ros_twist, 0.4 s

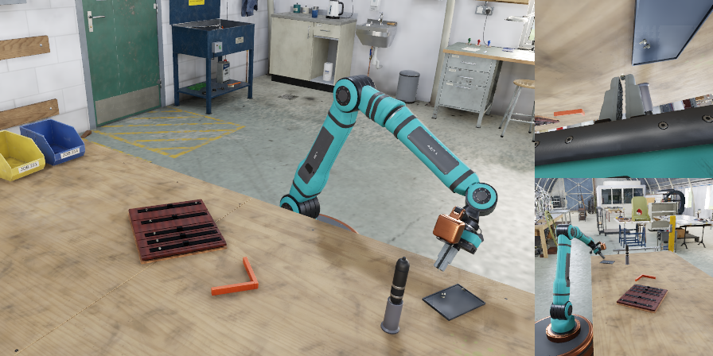R 441 652 76, 62 -21 -76, 33 94 1, 6. Base. Camera 1671 808 858, -77 -47 -43, -54 84 5

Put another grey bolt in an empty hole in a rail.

twist: {linear: {x: 0.033, y: -0.224, z: 0.005}, angular: {x: 0.02, y: 0.21, z: 0.34}}
gripper: {position: 0.006}
cmd_vel: {linear: {x: 0.000, y: 0.000}, angular: {z: 0.000}}
